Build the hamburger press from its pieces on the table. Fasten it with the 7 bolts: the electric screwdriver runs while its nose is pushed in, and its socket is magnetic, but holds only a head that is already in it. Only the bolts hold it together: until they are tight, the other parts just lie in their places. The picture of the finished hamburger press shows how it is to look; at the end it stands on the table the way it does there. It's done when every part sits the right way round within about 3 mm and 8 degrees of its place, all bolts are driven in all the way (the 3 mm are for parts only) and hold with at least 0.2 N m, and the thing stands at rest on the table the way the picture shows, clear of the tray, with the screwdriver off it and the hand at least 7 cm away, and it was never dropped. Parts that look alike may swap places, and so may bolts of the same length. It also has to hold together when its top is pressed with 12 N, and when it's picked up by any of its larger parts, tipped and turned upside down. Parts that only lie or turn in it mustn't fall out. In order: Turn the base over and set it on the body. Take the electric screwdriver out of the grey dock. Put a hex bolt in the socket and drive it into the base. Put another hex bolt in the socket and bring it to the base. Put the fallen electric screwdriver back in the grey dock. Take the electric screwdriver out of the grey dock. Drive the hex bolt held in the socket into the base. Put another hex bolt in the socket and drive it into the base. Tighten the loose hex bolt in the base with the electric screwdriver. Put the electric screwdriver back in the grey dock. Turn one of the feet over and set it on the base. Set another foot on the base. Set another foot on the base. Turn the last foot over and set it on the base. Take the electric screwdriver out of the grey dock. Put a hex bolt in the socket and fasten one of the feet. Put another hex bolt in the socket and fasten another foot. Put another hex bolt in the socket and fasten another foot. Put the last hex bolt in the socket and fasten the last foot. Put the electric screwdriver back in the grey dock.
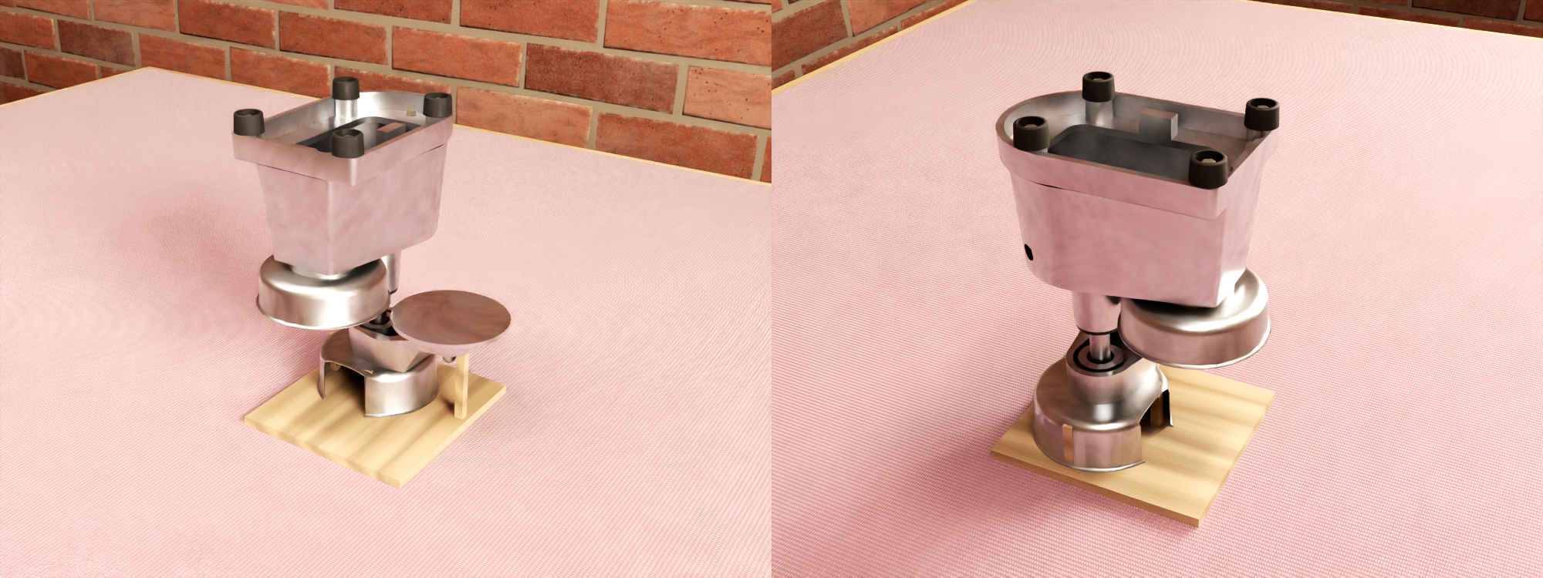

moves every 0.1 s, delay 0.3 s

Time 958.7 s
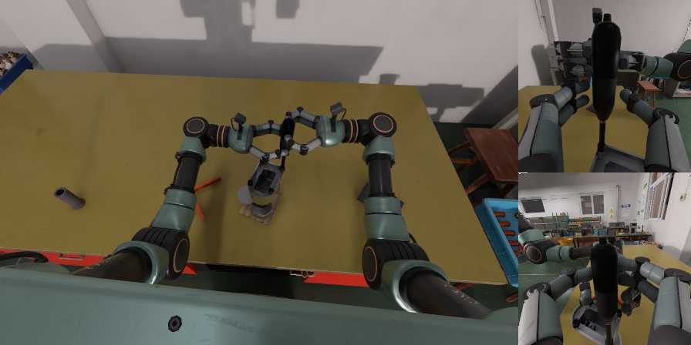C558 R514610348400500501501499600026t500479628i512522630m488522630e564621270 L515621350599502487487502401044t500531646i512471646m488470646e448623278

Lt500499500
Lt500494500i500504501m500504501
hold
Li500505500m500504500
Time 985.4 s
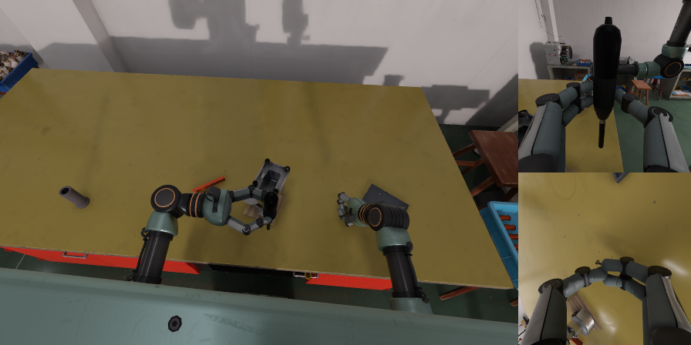C558 R565688330483581556539558429000t500495628i512505630m488504630e569630215 L502629305600501490490501400026t500521645i512478646m488478646e436631231

R459492478521485502500
R462493481520485502500 L500498498
R462493481520485502500 L500498498499500500500
R463493480520485501500
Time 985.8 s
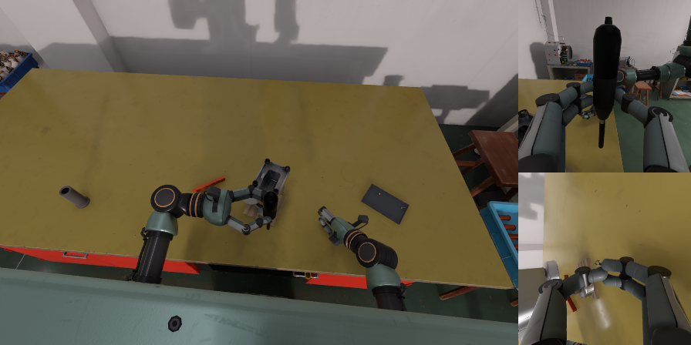C558 R547684321466559573550577461000t500495628i512504630m488504630e560626200 L502629305600501490490501400026t500521645i512478646m488478646e436631232

R460492479521484501500t500502499 L501500499
R459490480521484502500i500498499 L502502499i500520492
R459490481522484502500 L505504498
R463491483520486501500 L509506498
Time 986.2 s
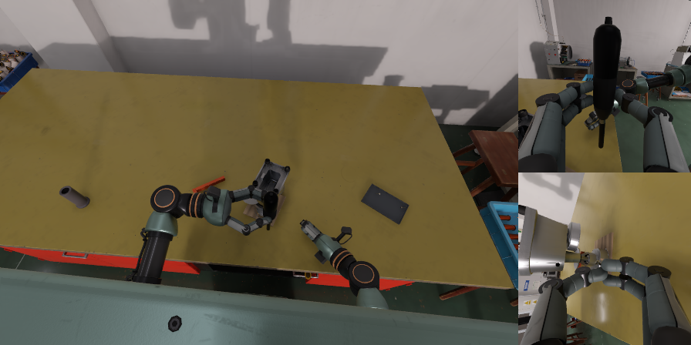C558 R531680313450538578554584494000t500495628i512504630m488504630e553624196 L502629304600501490490500400026t500521645i512478646m488478646e436631231

R470493486516489501500t500502499m500498499 L511508498i500519493
R478494489512491501500 L511509498
R488496494507494501500 L508509498
R495498497 L506510498
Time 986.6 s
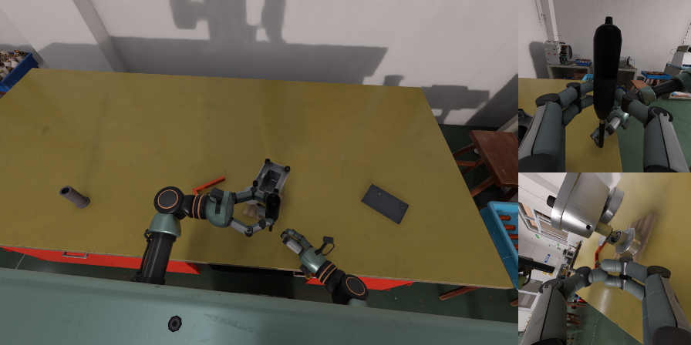C558 R514676306434515574551581529000t500495628i512504629m488504630e547624197 L505631304600501490490500400026t500521645i512478646m488478646e441631231

L503508498
L501506499
L500503499
R500499499 L500501499
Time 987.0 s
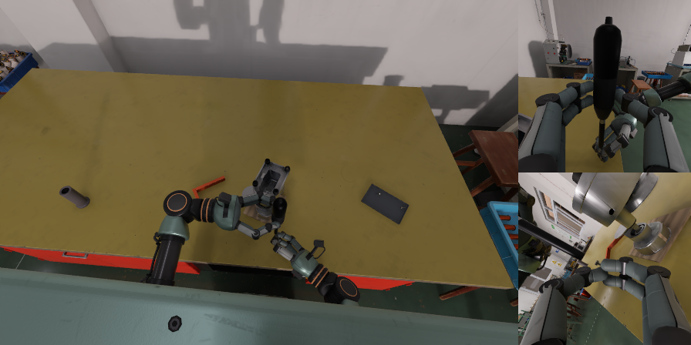C558 R509675303429508570548579539000t500496628i512504629m488504630e546624198 L508636303600501490490500400026t500521645i512478646m488478646e444631230

hold
hold
L500499500
hold
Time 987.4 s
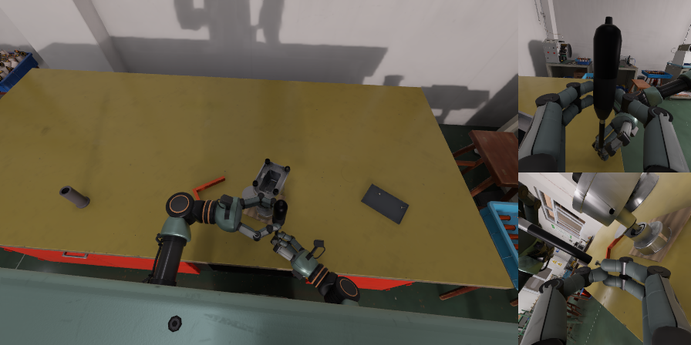C558 R509675303429508570548579539000t500496628i512504629m488504630e546624198 L508637303600501490490500400026t500521645i512478646m488478646e444631230

hold
L500499499
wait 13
R500499499505500496500
R501497500513499490500
R502497500515498488500
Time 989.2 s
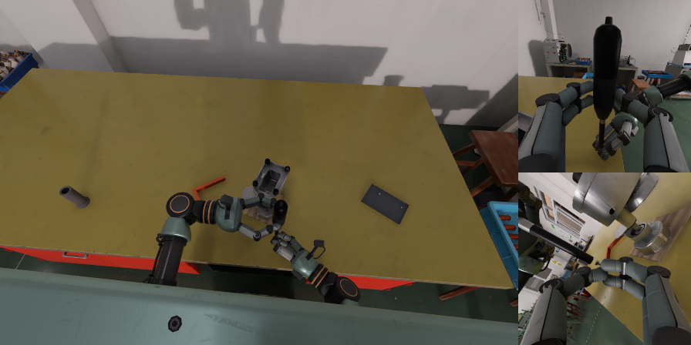C558 R509675303429508570548579539000t500496628i512504629m488504630e546624198 L508638304600501490490500400026t500521645i512478646m488478646e444631231

R502498500512499490500
R501498499507499494500
R500496499
R499495498494501506500
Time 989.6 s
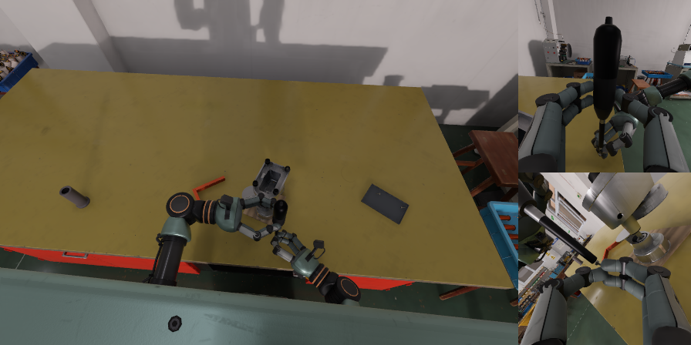C558 R510674304429506570557564552000t500496628i512504629m488504630e547625198 L508638304600501490490500400026t500521645i512478646m488478646e444631231

R498497497484502516500
R498498497484501517500
hold
R500501500
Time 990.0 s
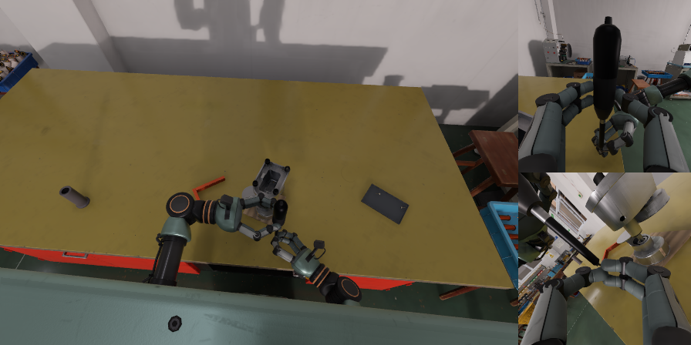C558 R510673303429506570552572546000t500496628i512504630m488504630e546624197 L508638304600501490490500400026t500521645i512478646m488478646e444631231

R500503500
R500504499
R500502499
hold
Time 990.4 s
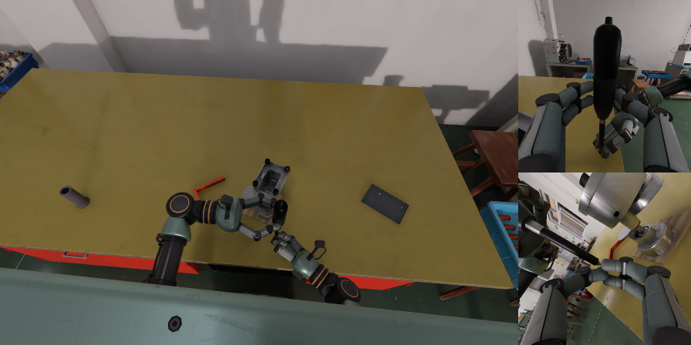C558 R509673303429505570546579541000t500496628i512504630m488504630e546624198 L508638304600501490490500400026t500521645i512478646m488478646e444631231

hold
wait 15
R501499500504493496500
R502497501511479490500
R503497503515468488500
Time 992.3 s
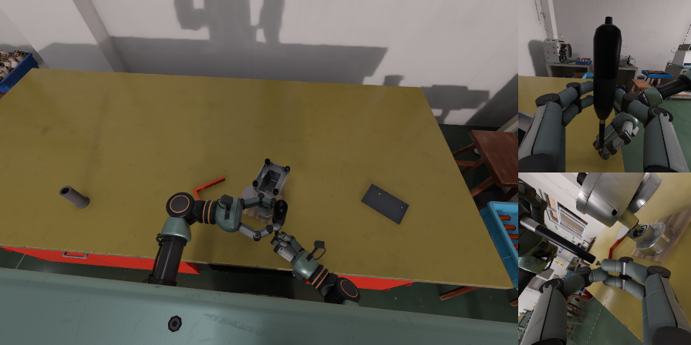C558 R509674303429505570546579541000t500496628i512504630m488504630e547625198 L508638304600501490490500400026t500521645i512478646m488478646e444631231

R503498504513465492500
R503498503508471496500
R501496500503485498500
R499496497493496502500
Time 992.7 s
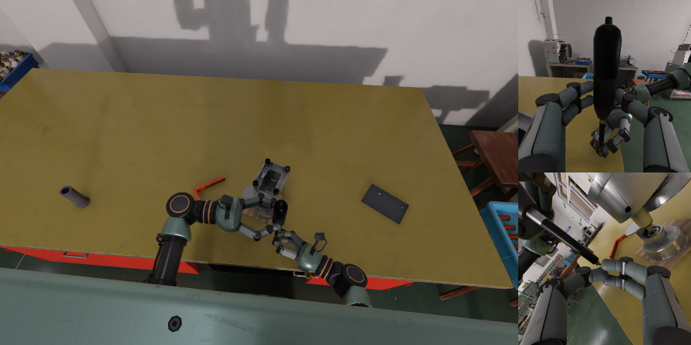C558 R509674303411506546538566565000t500496628i512504630m488504630e557630212 L508638304600501490490500400026t500521645i512478646m488478646e444631231

R498496495480501506500
R499497496477502507500
hold
R500500500
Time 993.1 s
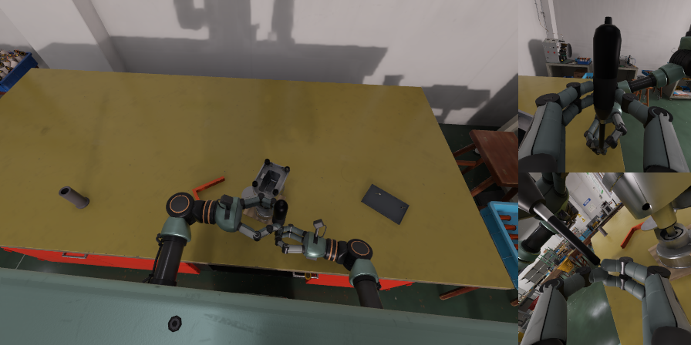C558 R510673302404507528525567569000t500496628i512504630m488504630e559631217 L508638303600501490490500400026t500521645i512478646m488478646e444631230

R499503500
R499504499
hold
hold
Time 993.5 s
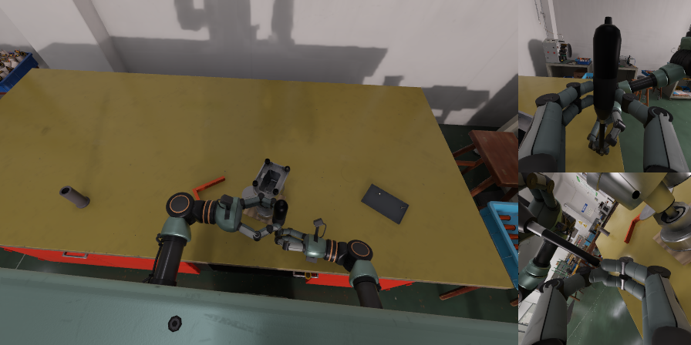C558 R510673302404506528522579557000t500496628i512504630m488504630e559631217 L508638303600501490490500400026t500521645i512478646m488478646e444631230

hold
hold
hold
hold
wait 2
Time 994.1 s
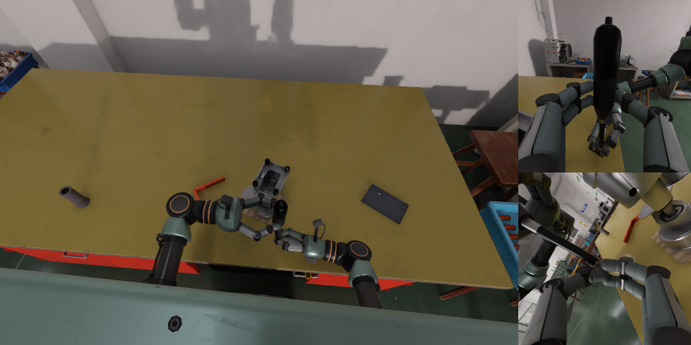C558 R510674302404506528522579557000t500496628i512504630m488504630e559631217 L508638304600501490490500400026t500521645i512478646m488478646e444631230

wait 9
R500499499501499500500
R500499500509488499500
R501498502522472498500
R501496504522471498500
R501495503513482499500
R500496498494495499500
R500496496478500500500
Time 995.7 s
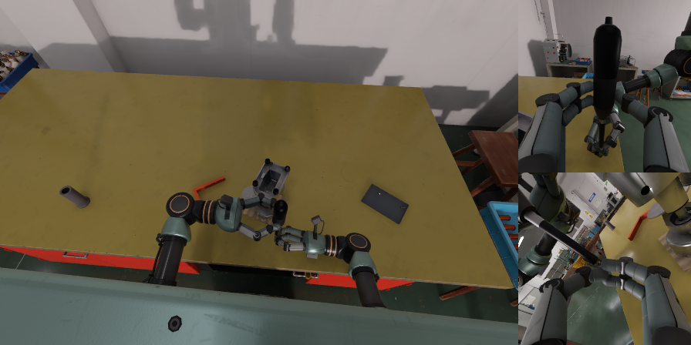C558 R510673302400505506508566575000t500496628i512504630m488504630e561632233 L508638304600501490490500400026t500521645i512478646m488478646e444631231

R500497496477501500500
hold
R500501500
R500503500501500500500
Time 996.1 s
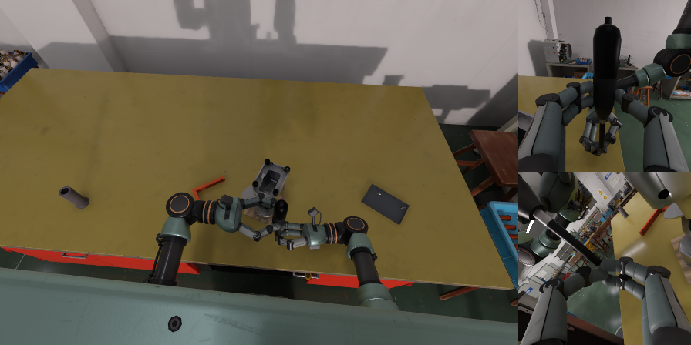C558 R510672301400505497502576565000t500496628i512504630m488504630e561632234 L508637303600501490490500400026t500521645i512478646m488478646e444631230

R500503499
hold
hold
R500500499
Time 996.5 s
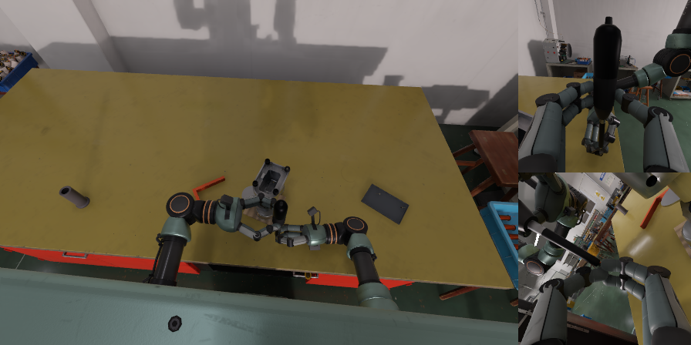C558 R510673301400505497502579561000t500496628i512504630m488504630e561632234 L508638303600501490490500400026t500521645i512478646m488478646e444631230

hold
hold
hold
hold
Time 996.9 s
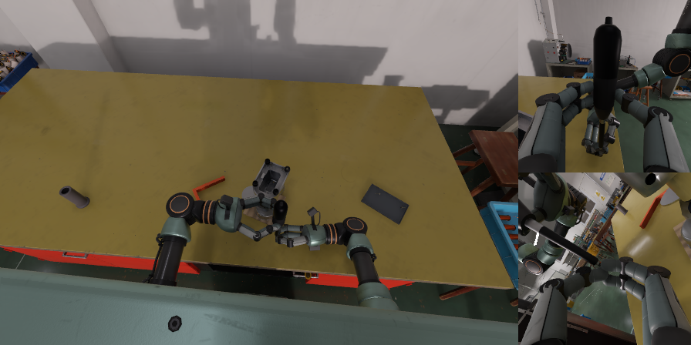C558 R510673301400505497502579562000t500496628i512504630m488504630e561632235 L508638303600501490490500400026t500521645i512478646m488478646e444631230

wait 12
R500499499505508501500
R499498498515522503500
R499497497519533502500
R498498496516538499500
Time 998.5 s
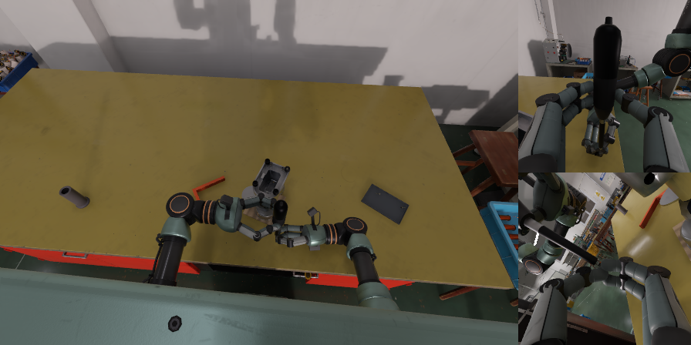C558 R510673301400505498502578562000t500496628i512504630m488504630e561632233 L508638303600501490490500400026t500521645i512478646m488478646e444631230

R499497498510530498500
R500496499504517499500
R500495501496506506500
R499497500484500516500
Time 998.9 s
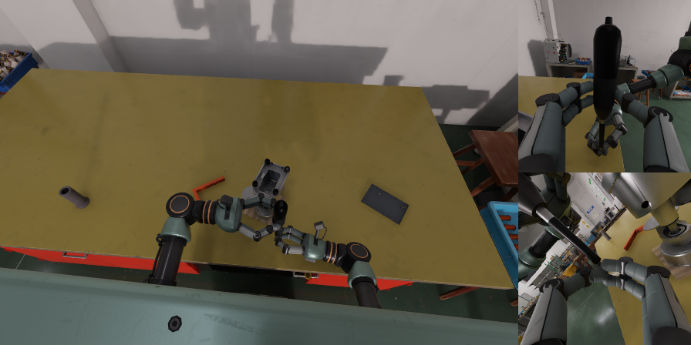C558 R509673302409500541532564570000t500496628i512504630m488504630e556630210 L508638303600501490490500400026t500521645i512478646m488478646e443631231

R499498499482499518500
hold
R499500499
R499503499501500500500
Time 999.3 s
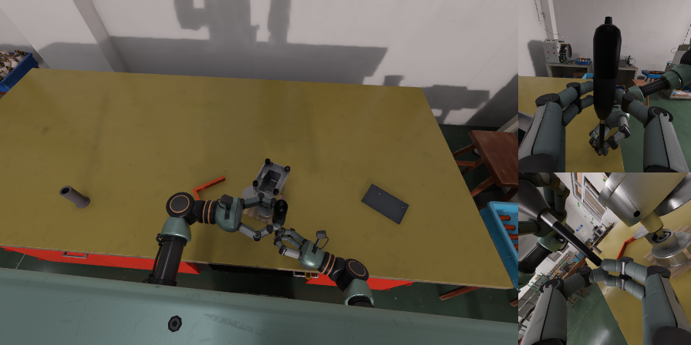C558 R510672302413494549528575559000t500496628i512504630m488504630e555629210 L508638303600501490490500400026t500521645i512478646m488478646e444631230

R500504499
hold
hold
hold
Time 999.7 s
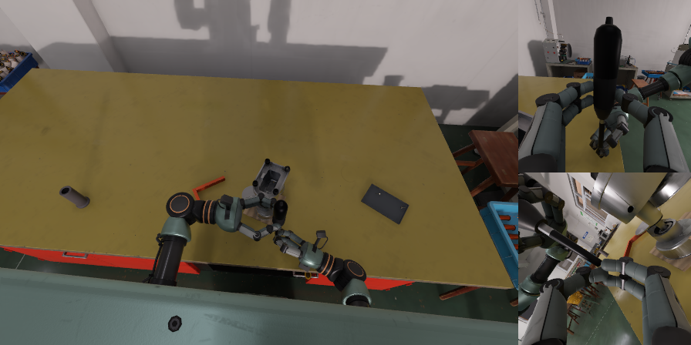C558 R510672303413492549525579556000t500496628i512504630m488504630e555630211 L508638304600501490490500400026t500521645i512478646m488478646e444631231

hold
hold
Rt500500499i500500499m500500499
Rt500494500i500505500m500505500
Rt500490502i500509501m500509501
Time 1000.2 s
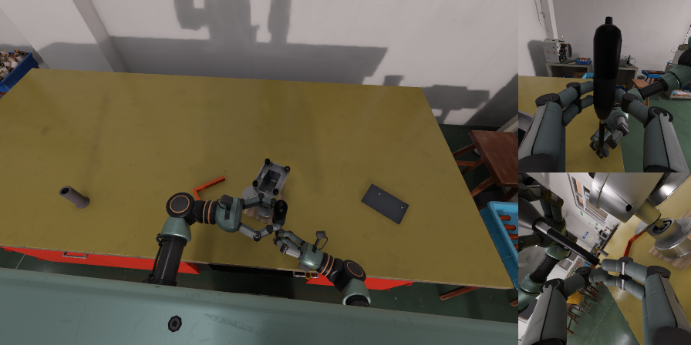C558 R510673302413492549525579556000t500496628i512504630m488504630e555630211 L508638304600501490490500400026t500521645i512478646m488478646e444631231

Rt500490502i500510501m500509501
Rt500494501i500507501
hold
Ri500501500
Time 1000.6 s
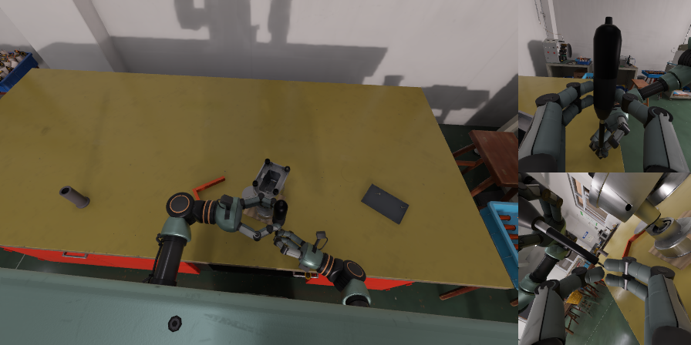C558 R510673302413492549525579556006t500488630i512511630m488511630e555630211 L508638304600501490490500400026t500521645i512478646m488478646e444631231

hold
hold
hold
hold
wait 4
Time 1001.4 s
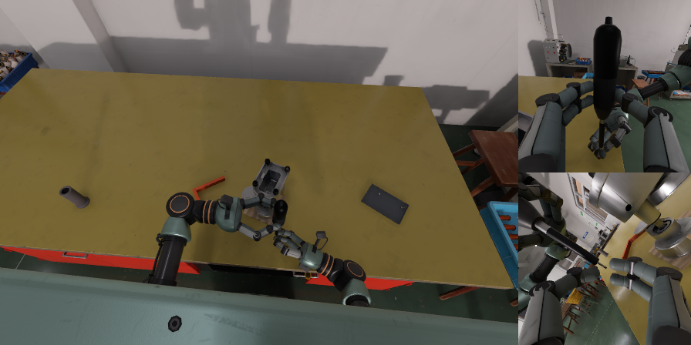C558 R510673302413492549525579556012t500485629i512514631m488514631e555630211 L508638304600501490490500400026t500521645i512478646m488478646e444631231

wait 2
R500500499 L500497499
R500502499t500499500i500501500 L500496499
R500504499 L500493498
R500504500501500500500t500496500i500504500m500504500 L500490498
R502501502502499499500t500494500i500505500m500506500 L500486499
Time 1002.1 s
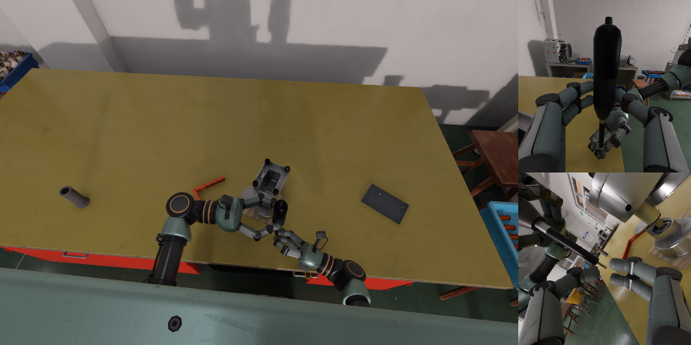C558 R510673302413492549525579556012t500485629i512514631m488514631e555630211 L508637304600501490490500400026t500521645i512478646m488478646e444631230

R505497506503498499500t500496500i500504500m500504500 L500482499
R508490510505497498500t500490500i500510500m500510500 L500477499
R511482514507497497500t500498500i500503500m500503500 L500474499
R514474518510496497500t500491501i500510500m500510500 L500472499
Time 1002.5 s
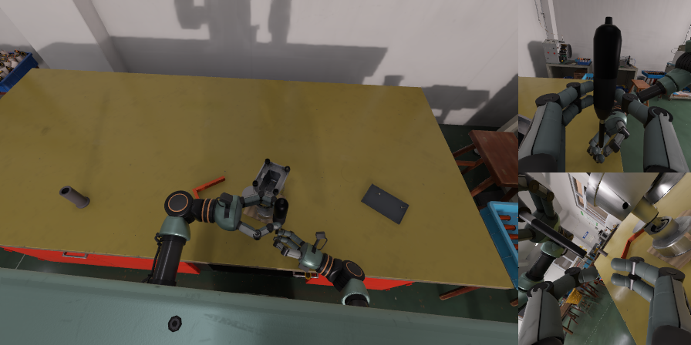C558 R511674304412492548525577559021t500480629i512518631m488518631e556630214 L508632303600501490490500400026t500521645i512478646m488478646e444631230

R516469522512494496500t500491500i500509500m500509500 L500469499
R516464527514493496500 L500469500
R515462528514493495500 L500471502
R513459531515493495500 L499474509
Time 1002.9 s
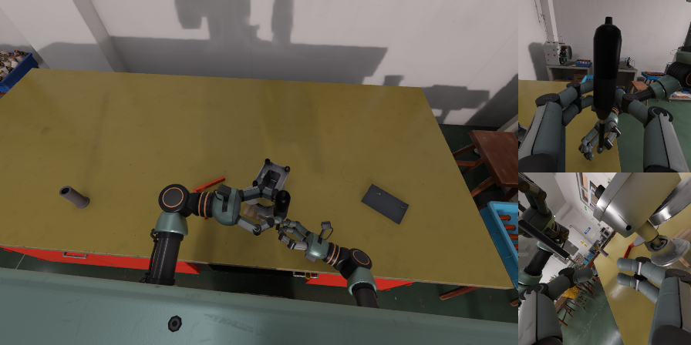C558 R515666309410490542524570568035t500474630i512525631m488525631e562631219 L508623303600501490490500400026t500521645i512478646m488478646e445631230

R511460531514493495500 L498480517
R509459533515493495500 L496487527
R507459534515493495500 L494492537500501500500
R505458534515492496500 L493495546
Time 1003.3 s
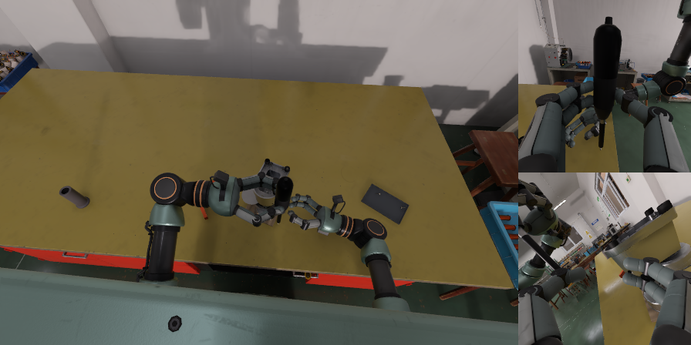C558 R521651321405490531521553582048t500467629i512532631m488532631e568632231 L508612306600501490490500400026t500521645i512478646m488478646e445632236

R504459533515492496500 L494496549501501500500
R502457533515493495500 L495496549
R500457531515493495500 L496497548500501500500
R497458529515493495500 L495498546
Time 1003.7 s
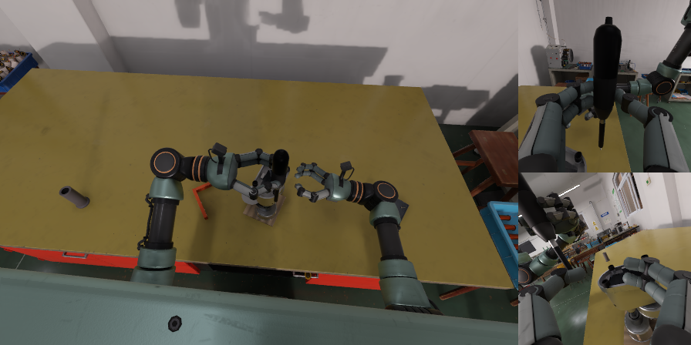C558 R524634334402491518514533593048t500467629i512532631m488532631e572629249 L506609322599501489489500401026t500521645i512478646m488478646e441631255

R493459528514493495500 L494499546
R487467524511495496500 L494500541
R481475517509496497500 L496501533500500500500
R478483510 L497501522
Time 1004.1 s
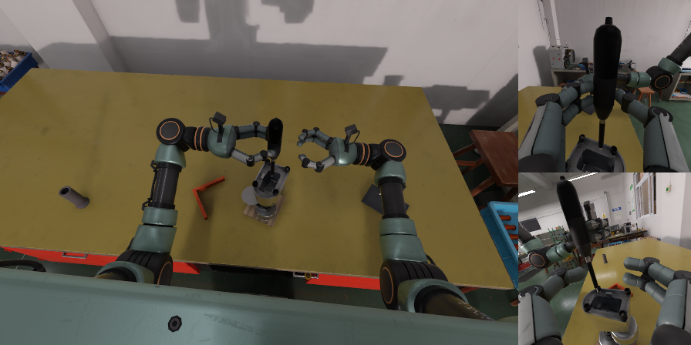C558 R524618347400496506506511599048t500467629i512532631m488532631e571621268 L505609342599501487487500401026t500521645i512478646m488478646e439625275

R478490504503499499500 L498501512
R483496500
R489497499501500500500
R494499499 L501498498
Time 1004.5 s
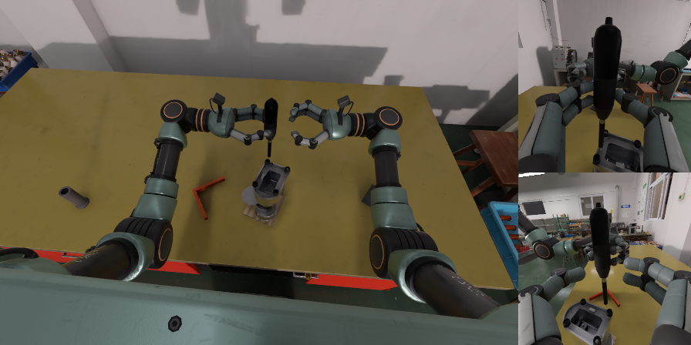C558 R517609354400499501501501600048t500467629i512532631m488532631e566617275 L503610355599501487487500401026t500521645i512478646m488478646e440620284

R498499499
hold
hold
hold
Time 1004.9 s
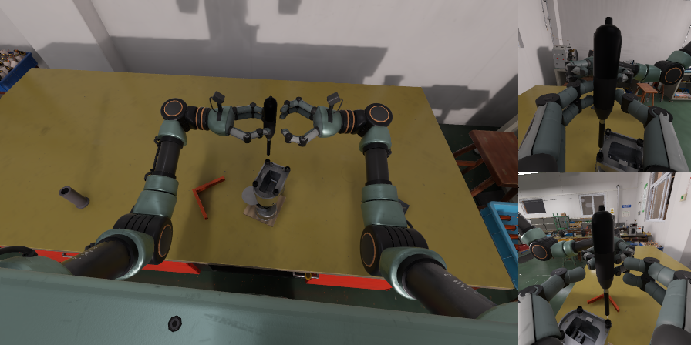C558 R512609354400499501501500600048t500467629i512532631m488532631e563617276 L503610356599501487487500401026t500521645i512478646m488478646e440620284

hold
hold
hold
hold
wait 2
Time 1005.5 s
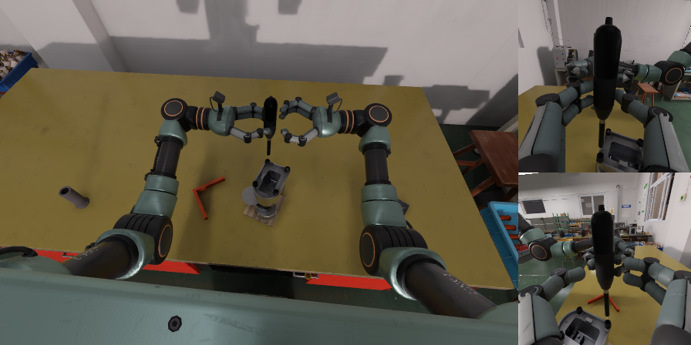C558 R512609354400499501501500600048t500467629i512532631m488532631e563617276 L503610356599501487487500401026t500521645i512478646m488478646e440620284

hold
hold
hold
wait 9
L500499499
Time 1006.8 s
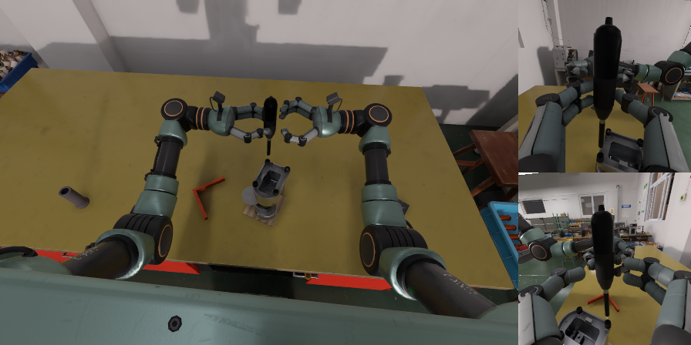C558 R512609354400499501501500600048t500467629i512532631m488532631e563617276 L503610356599501487487500401026t500521645i512478646m488478646e440620284

L500500499
L499503498
L499505498
L499507498
L499508498
